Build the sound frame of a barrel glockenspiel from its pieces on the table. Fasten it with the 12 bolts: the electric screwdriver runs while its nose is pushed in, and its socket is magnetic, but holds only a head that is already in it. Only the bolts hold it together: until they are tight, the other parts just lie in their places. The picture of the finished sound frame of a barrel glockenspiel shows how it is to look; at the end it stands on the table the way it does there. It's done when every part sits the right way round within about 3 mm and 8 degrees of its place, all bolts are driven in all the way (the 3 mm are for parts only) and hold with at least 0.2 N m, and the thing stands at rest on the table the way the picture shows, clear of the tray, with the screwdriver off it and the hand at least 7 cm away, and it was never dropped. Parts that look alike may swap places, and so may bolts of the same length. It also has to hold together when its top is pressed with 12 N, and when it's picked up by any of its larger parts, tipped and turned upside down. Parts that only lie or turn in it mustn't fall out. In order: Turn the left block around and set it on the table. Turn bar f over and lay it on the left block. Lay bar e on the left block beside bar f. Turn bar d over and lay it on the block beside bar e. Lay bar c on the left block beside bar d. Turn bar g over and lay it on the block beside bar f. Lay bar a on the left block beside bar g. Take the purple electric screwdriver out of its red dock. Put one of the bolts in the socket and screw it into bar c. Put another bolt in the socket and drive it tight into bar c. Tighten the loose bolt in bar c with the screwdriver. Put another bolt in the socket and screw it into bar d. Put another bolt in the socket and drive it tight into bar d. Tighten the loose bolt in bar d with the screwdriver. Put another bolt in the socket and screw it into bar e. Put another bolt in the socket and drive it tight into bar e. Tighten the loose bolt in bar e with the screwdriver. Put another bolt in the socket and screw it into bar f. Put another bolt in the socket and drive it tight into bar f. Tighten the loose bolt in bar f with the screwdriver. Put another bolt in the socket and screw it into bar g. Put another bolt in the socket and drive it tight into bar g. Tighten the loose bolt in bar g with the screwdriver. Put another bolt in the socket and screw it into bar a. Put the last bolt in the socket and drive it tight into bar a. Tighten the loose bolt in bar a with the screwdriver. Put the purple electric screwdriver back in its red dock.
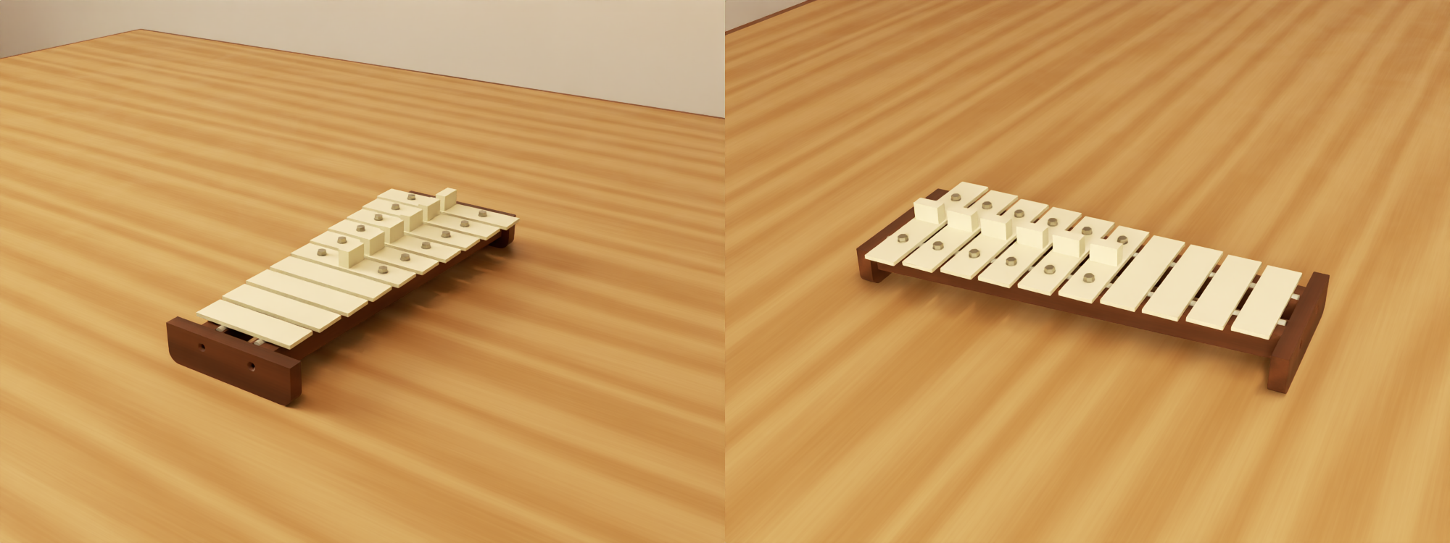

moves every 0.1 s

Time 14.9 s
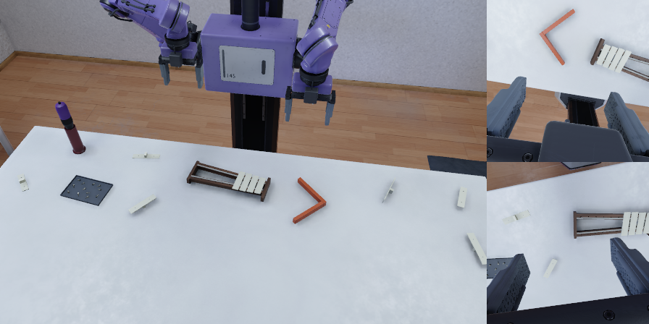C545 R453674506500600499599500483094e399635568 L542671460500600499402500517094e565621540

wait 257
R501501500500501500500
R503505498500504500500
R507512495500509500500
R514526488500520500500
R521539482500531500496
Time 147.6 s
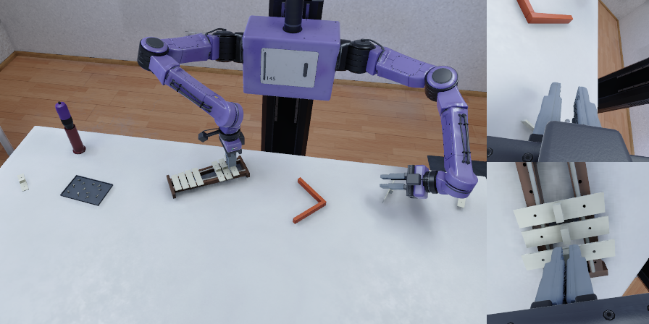C545 R488747492501600500465500594007e425670543 L610737461422547542518452586018e656683516

L552517505460527506500
R500500500 L551517504463528506500
L545518504468526505500
L530520505477520504500
R500500500 L514521506486513502500
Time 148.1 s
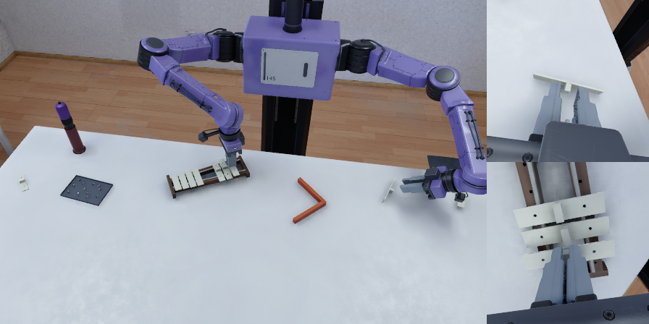C545 R488747492501600500465500594007e425670543 L628745462433561542551496586018e659685520

L500521506493507501500
L494519506
L494513504
L497507502
hold
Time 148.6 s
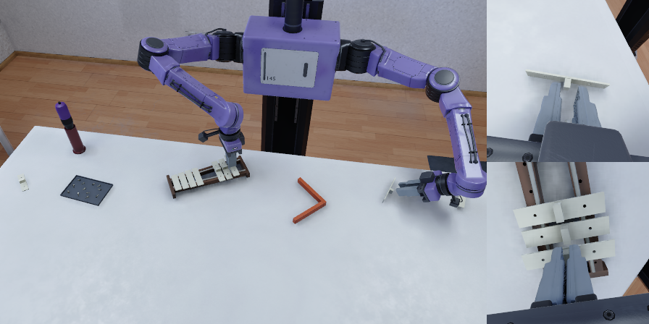C545 R488747492501600500465500594007e425670543 L627751464434563542554500584018e659687520

L499501501
hold
hold
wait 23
R500500500500500501506
L499501501
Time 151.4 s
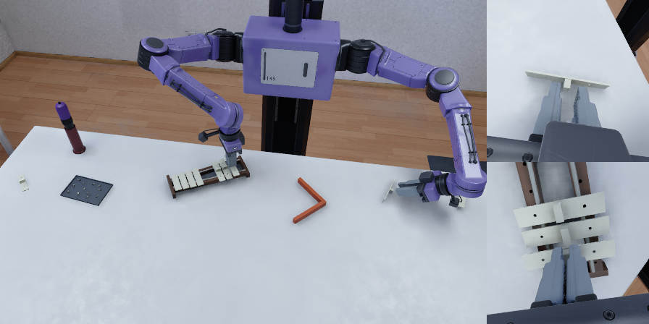C545 R488747492501600500465500594007e425670543 L627751464434563542554500584018e660687520

R500501501 L498504502
R500503501 L494508503
R501506501 L492511504
R500507500 L491510505500501500500
R500507500 L493508504
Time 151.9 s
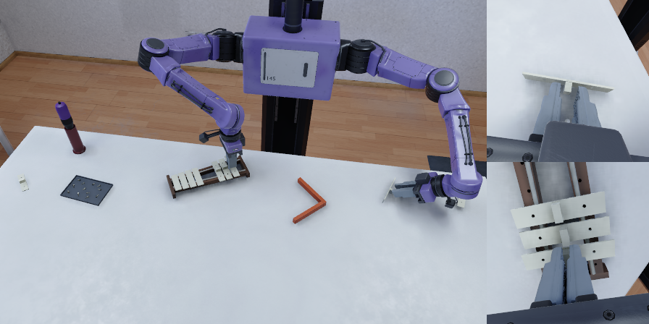C545 R489749492500600500465500594007e425670542 L625754466435563542554500584018e660687521

R500505500499500500500 L496505503
R500503500
R500502500
hold
L500500500500500500496
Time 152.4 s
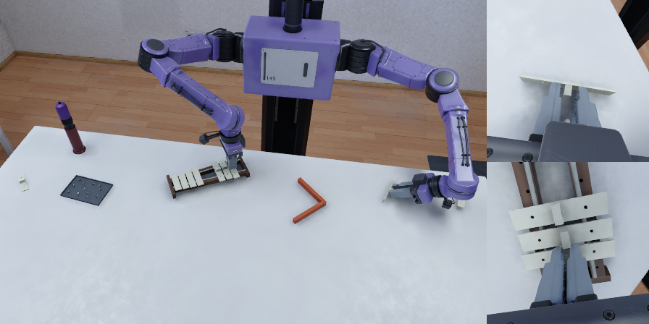C545 R489750492500600500465500594007e425671542 L624756466435563543555500584018e660688521

hold
L499500500500500500496
L499500500500500500496
L500500500500500500497
L500500500500500500497
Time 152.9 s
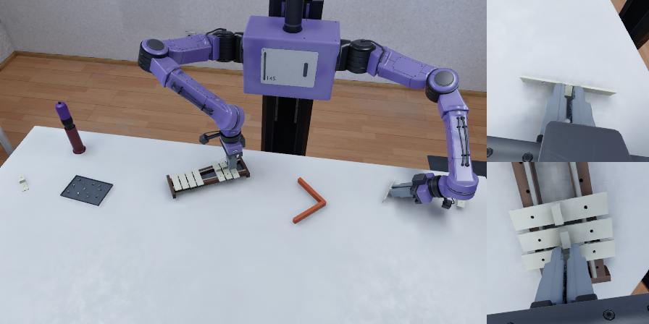C545 R489750492500600500465500594007e425671542 L623756466435563543555500584007e660688521

hold
L500500500500500500497
hold
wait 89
R499501500500500500515 L500499500
R499501500500500500509 L500496500
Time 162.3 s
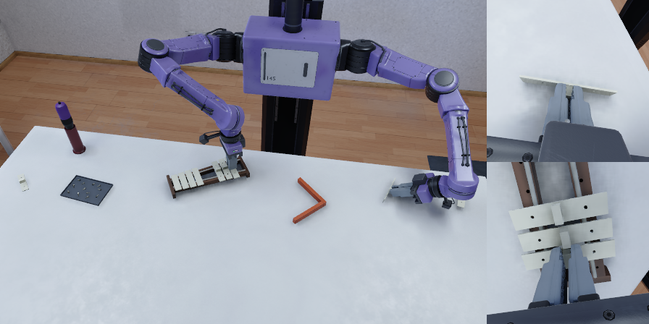C545 R489750492500600500465500594022e425671542 L624756466435563543555500584007e660688521

R500501500 L500490500
L500479501
R500499501 L499470501
R500496501 L497463502499501500500
R500491501 L492462503496502502500
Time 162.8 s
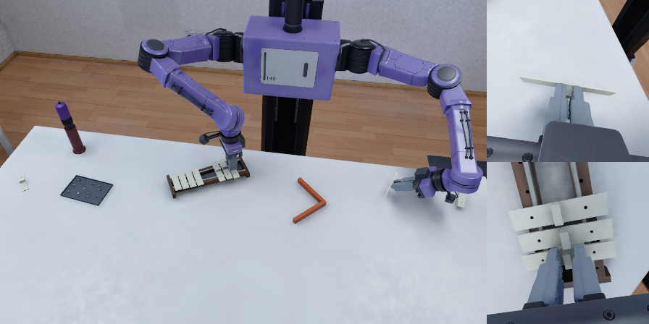C545 R489750492500600500465500594016e425671542 L623747466435563542555500584007e662685523

R500483499 L477468505489506505500
R498474498 L462477507482510508500
R492464494 L446487510475515510500
R484456491 L437493512470517511500
R476449486 L433496513467519512500e507506512
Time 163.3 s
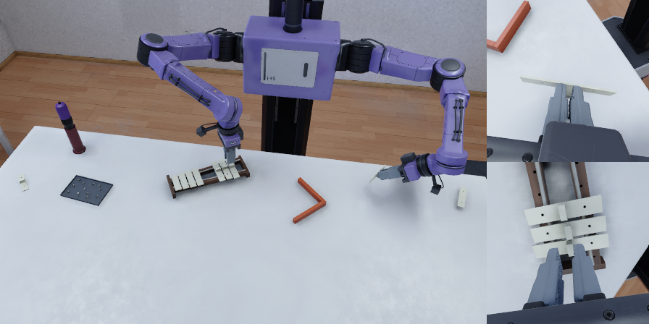C545 R487739490500600499465501594016e425666545 L607738469434567535565526571007e666683530

R471447485 L431497514466519512500
R474454486501500500500 L431497516466520511500
R480465490 L431497517466520509500
R488480494 L430496518465520508500
L429496518465520507500
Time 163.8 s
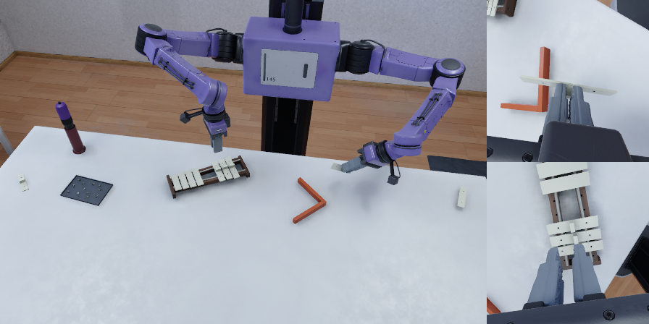C545 R477722485501600500465500594016e424661550 L579737476433571521574561528007e666684531

L429496517465520507500e490499483
L429497516465520506500
L430497517465520505500
L430497517465521504500
L430497517465521502500e468493463
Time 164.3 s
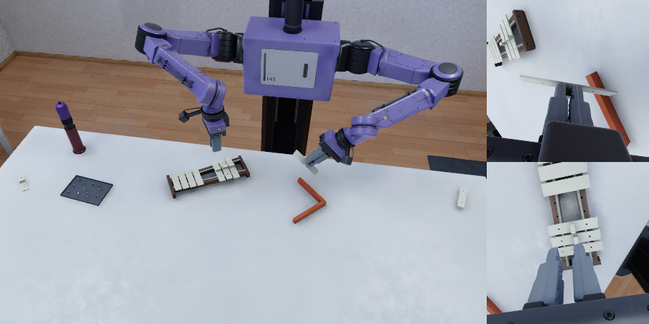C545 R477721485500600500465500594016e424661550 L549735482432573504570567474007e660682521

L430497516465521501500
L429496516465520500500
L429495516465520500500e446487460
L429494516465520499500
L429494516465520498500e433492465
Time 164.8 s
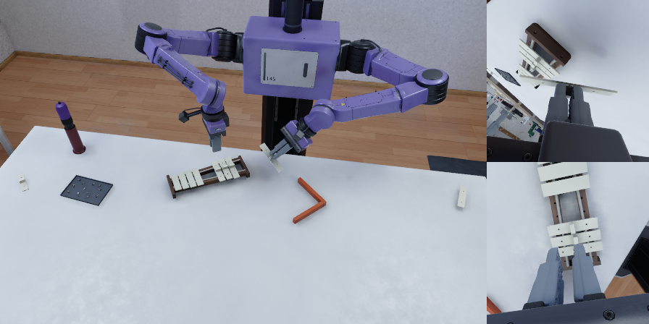C545 R477721485500600500465500594016e424660550 L520734489432572488555540427007e640677504

Re499501500 L430495516466519496500
L435499515468518496500
R500500500 L450509512475513497500
L466519508483509498500
L483528504
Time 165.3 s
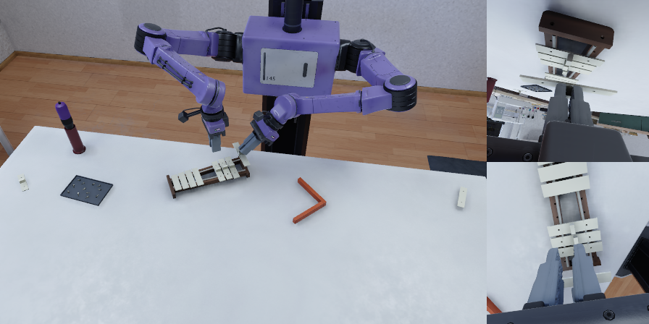C545 R476721485500600500465500594016e424661550 L496735495431568476536503407007e615677495

L493530501496502500500
L498526500e495522497
Re499501500 L500519500
L500512500
hold
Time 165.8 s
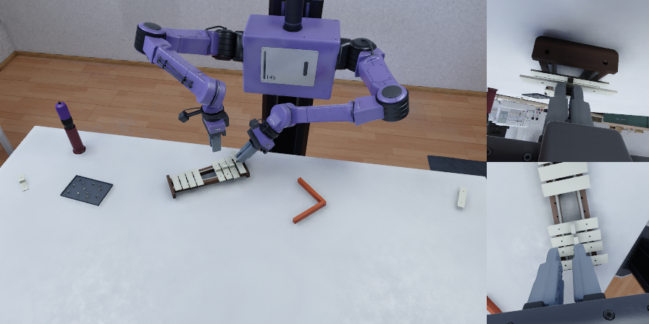C545 R477721485500600500465500594016e423660550 L494745495431568475535500406007e612684493

L500502499
L501501500
hold
hold
L500500500
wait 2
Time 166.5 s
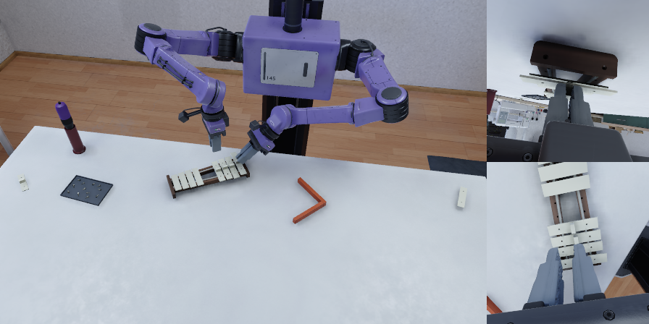C545 R476721485500600500465500594016e423661550 L494746495431568475535500406007e612685493

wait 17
L501500500500500499500
L501501500
L501503499501500499500
L501505499501500499500
R500500500 L501506500
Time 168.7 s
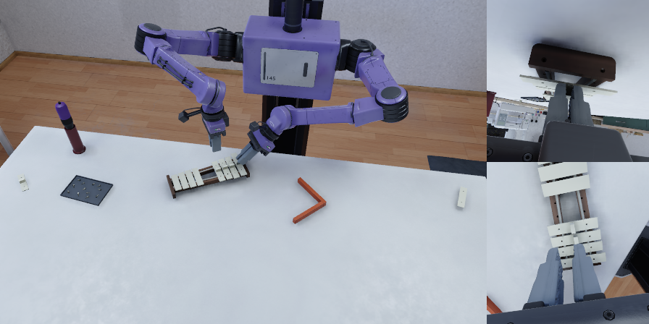C545 R476721485500600500465500594016e423661550 L495747495432569475535500406007e611685493

L500506500
L500505500
hold
L500502500
hold
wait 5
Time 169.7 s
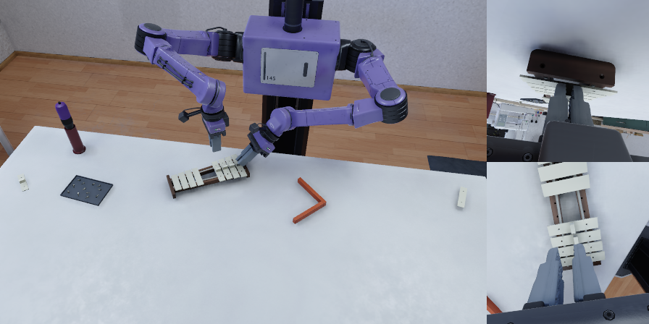C545 R476721485500600500465500594016e423661550 L495748495432569475535500406007e611686493

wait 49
L500501500500500500509
hold
L500501500
hold
hold
hold
hold
L501498500
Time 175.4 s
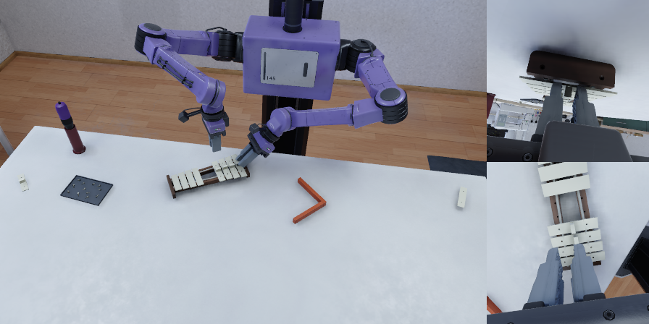C545 R476721485500600500465500594016e423661550 L495749495432569475535500406016e611686493

L502495501
L505489502501500500500
L509483503502499499500
L521482500508494499500
L536486494516487499500e534484508
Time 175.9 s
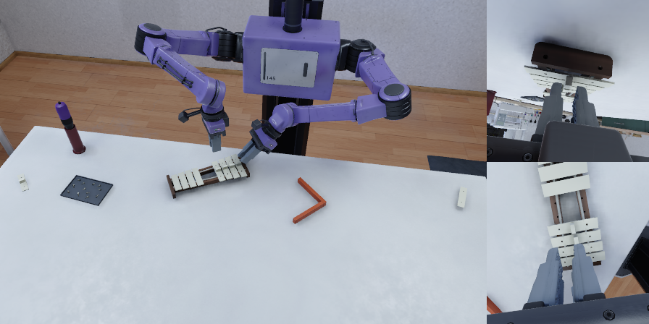C545 R476721485500600500465500594016e423661550 L498744495433570476536503407016e614682494

L550493488525480499500
L560498483531473498500e552490517
L566501482534469497500
L570502482535466496500
L571502482535465495500e551494528
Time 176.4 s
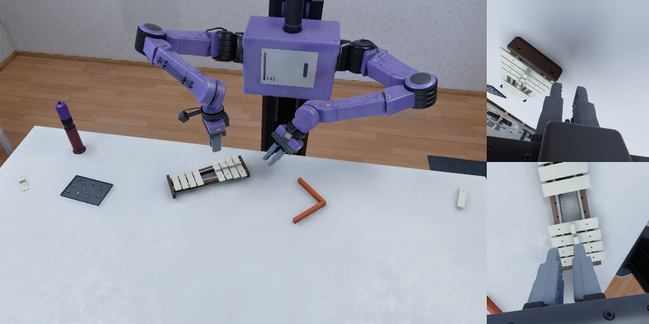C545 R476721485500600500465500594016e423661550 L522742489442580483567535434016e635677501

L571501481534464494518
L572501480533463493500
L572501480532462491500
L572501481530461490500e531498528
L572502482529460489500
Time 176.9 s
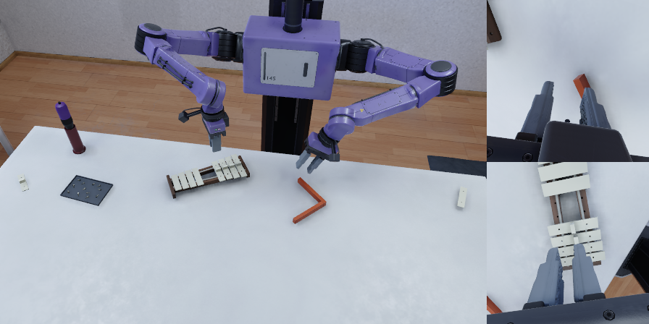C545 R476721485500600500465500594016e423661550 L551743480455589496590544497034e652675514

L573503482527459488500
L573502481526459487500
L573502481524458486500
L573501480523458484500e510498513
L573501480521458483500
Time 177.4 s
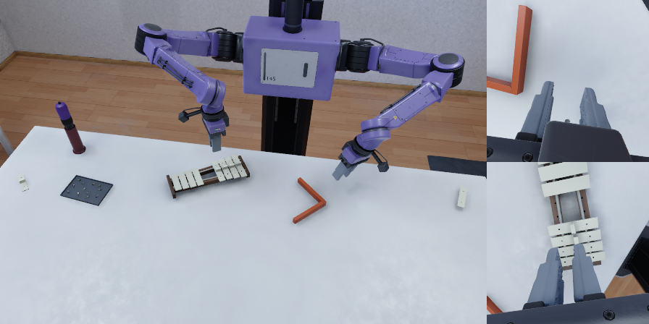C545 R476721485500600500465500594016e423661550 L581743473470595508577519561034e660674523

L573501480520458482500
L573500481518457481500
L574500481517457480500
L575500481515457478500
L575500481513457477500e493491493
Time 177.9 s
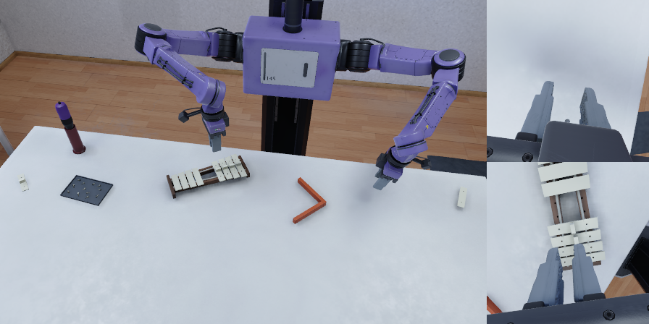C545 R476721485500600500465500594016e423661550 L612744465486597520528484595034e661672524

L574499480512457476500
L574498480510457475500
L574498480508458474500
L573498480507458472500e479494478
L573498480505459471500
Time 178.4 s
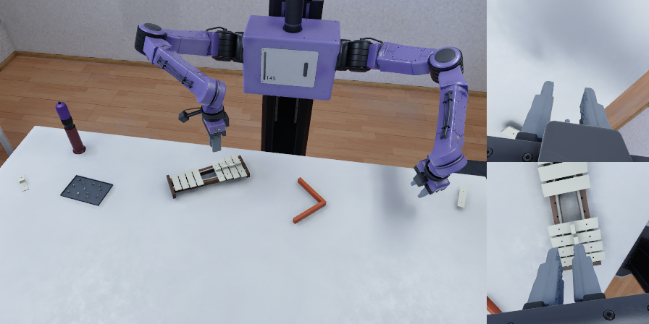C545 R476721485500600500465500594016e423661550 L642743457504595532461472588034e655668519

L573498480504459470500
L571498481502462471500
L566499482501465472500
L551504487500473477500
L534511494499483484500
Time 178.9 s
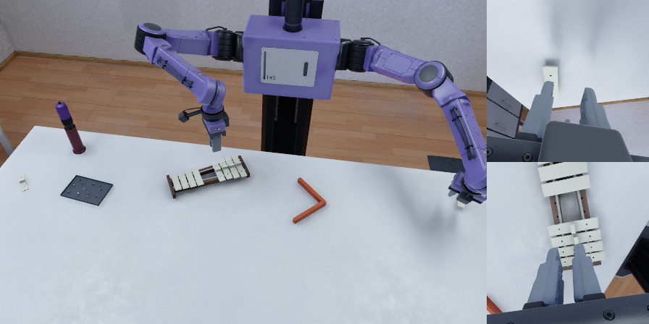C545 R476721485500600500465500594016e423660550 L669743450519589542415493553034e642674506

L519517501499491491500
L510519505
L506516505
L503511503
L502505501
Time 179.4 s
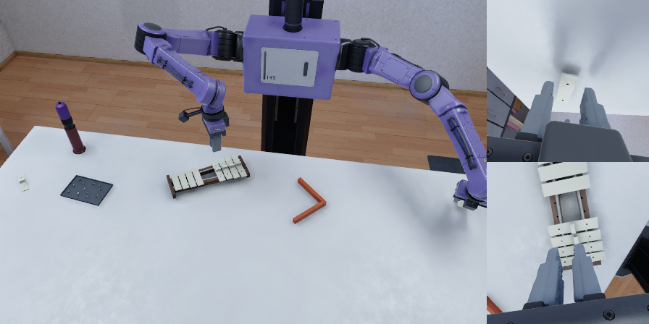C545 R477721485500600500465500594016e423660550 L675749451522587544411500546034e641678504

hold
hold
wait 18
L500502501
L501504502
L502509504
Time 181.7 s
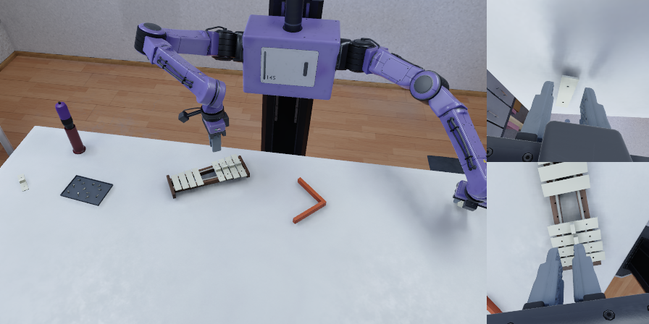C545 R476721485500600500465500594016e423660550 L675750451522587543411500546034e641678505

L503513505
L503514506
L503511506e506504504
L501507504
hold
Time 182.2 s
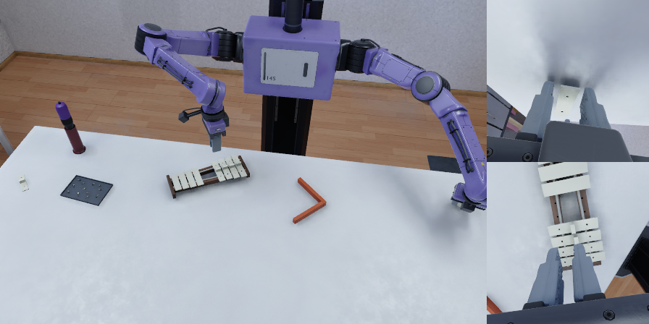C545 R476721485500600500465500594016e423661550 L676755454522587543411500546034e643680506

L500500501
hold
hold
L500500500500500500496
hold
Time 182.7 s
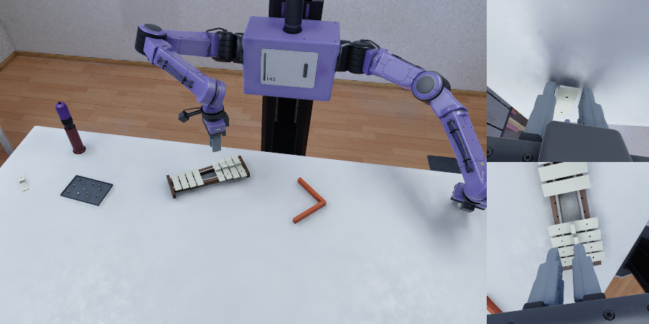C545 R477721485500600500465500594016e423661550 L676755454522587543411500546030e644680506

L500500500500500500496
hold
L500500500500500500496
hold
L500500500500500500496
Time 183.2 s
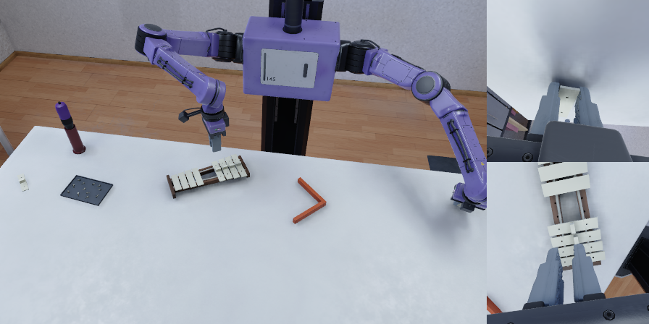C545 R477721485500600500465500594016e423661550 L676755454522587543411500546021e643680506

hold
hold
hold
L500500500500500500496
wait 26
R501500500500500499500 L500499500500500500492
R504500500499500496500 L500496500
R511499499498500491505 L500491501
R524497497496500479500 L499482501
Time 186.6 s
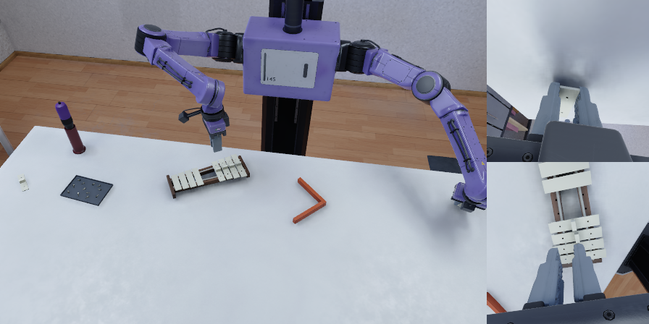C545 R478721485504600500465502594018e423662551 L676754454522587543411500546020e644679506

R537493495494500467500 L496474502501500501500
R548491492493500457497 L485472503502501505500
R553488490492500452500 L470475504504501510500
R555486489491500449500 L451480505505502517500
R554485489491500449500 L436484506507503522500e501490502
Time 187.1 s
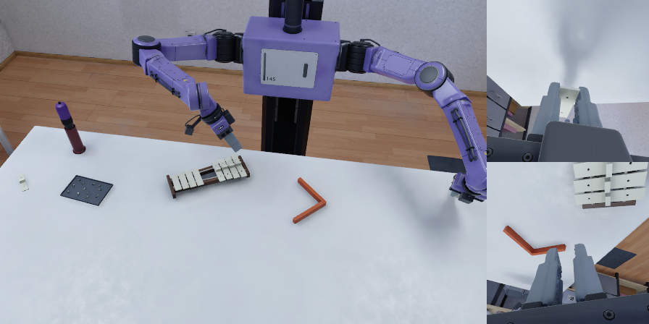C545 R497717482557582492473528592018e416675555 L668745455515588546412491547020e645673508

R550484490491501450500 L426486508507503526500
R545485491492501455500 L423487509507503528500
R538492492494502466500 L423487510507503529500
R532498493496501478500 L424486510507503529500
R526502495 L424486511506502529500
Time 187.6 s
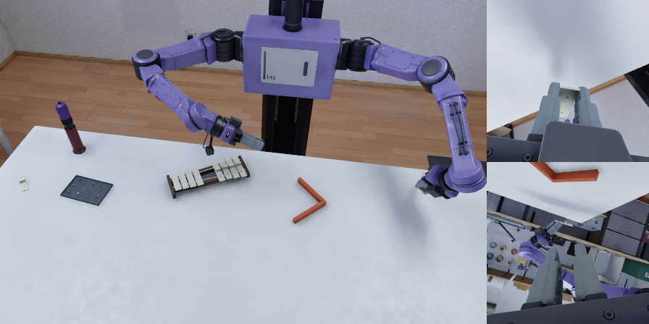C545 R515713478591538485495546589018e415688554 L637739458485583553425455549020e644669508

R522504497 L425485512506502529500e500502500
R514503499499501498500 L425483512505502529500
R508502500 L424481511504502529500
L423481510504501529500
L423481510504501529500
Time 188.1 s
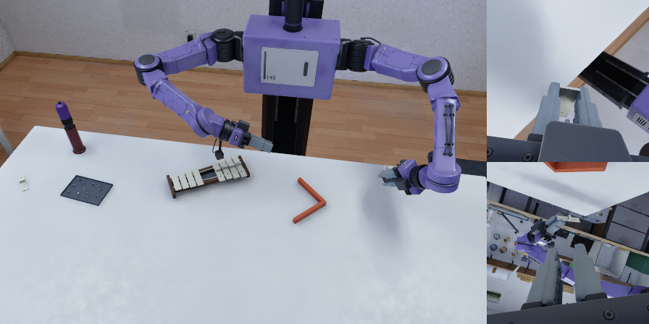C545 R521714478593534484498547588018e417690552 L606733462456567559451427547020e644670508

L424482510503500529500e496511495
L424483510503500529500
L424482510502499530500
L424481510502498530500
L425481508501498529500
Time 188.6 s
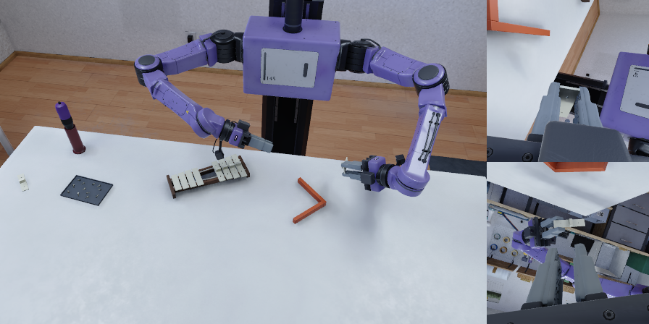C545 R521714478593534484498547588018e417691552 L575726466434542562485412545020e641674505

L426482507501497529500
L427482507501497529500
L428482507501496529500
L429482507501495528500
L431483507501495527500
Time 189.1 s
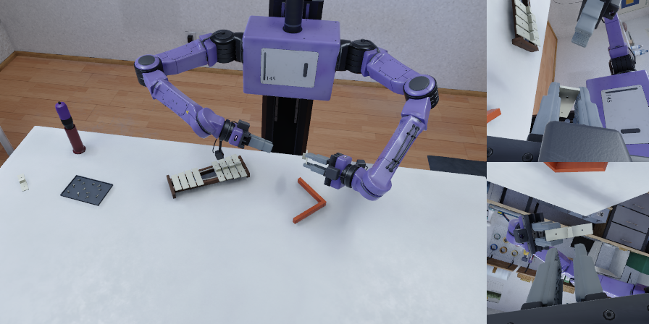C545 R521714478593534484498547588018e417691552 L545718469420512559520412544020e633681500

L441486506501495523500
L455488504501496518500
L473493502501497511500
L487496501500498506500
hold
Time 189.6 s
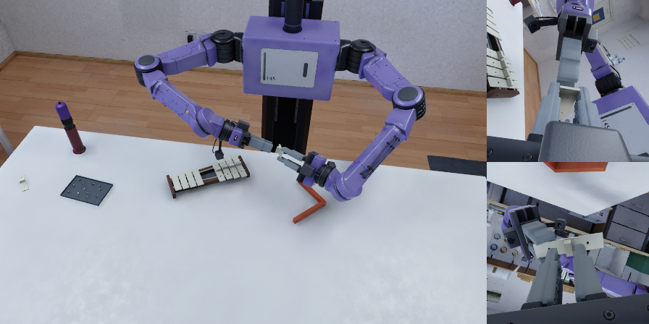C545 R521714478593534484498547588018e417691552 L527714471417492556538419545020e626687497

hold
hold
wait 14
R501500500
R504501499
R509503499
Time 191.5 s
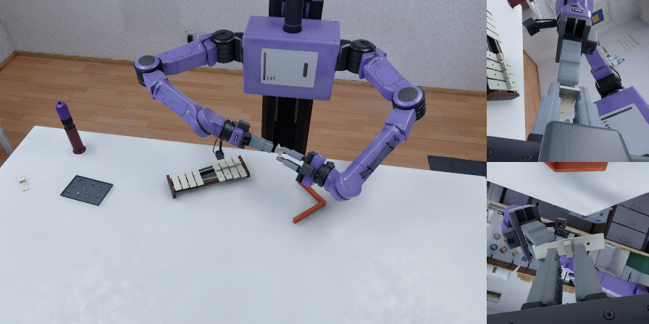C545 R521714477593534484498547588018e417691551 L527714471417492555538419545020e626687497

R513505498
R514505498501500500500
R512504498
R508503499
L500500500
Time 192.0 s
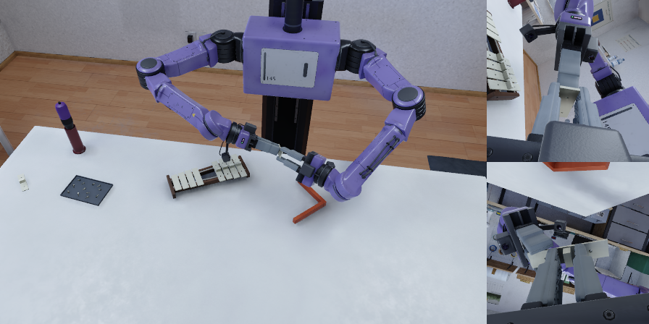C545 R526716477593534485498547588018e419691548 L527714471417492555538419545020e626687497

hold
hold
R500500500500500500482
hold
hold
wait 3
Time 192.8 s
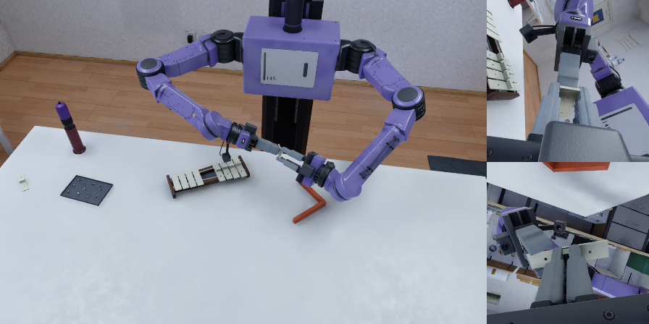C545 R526716477593534485497547588007e419691548 L527714471417492556538419545020e626687497

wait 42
L500500500500500500515
L500500500500500500514
hold
hold
hold
hold
L501500499
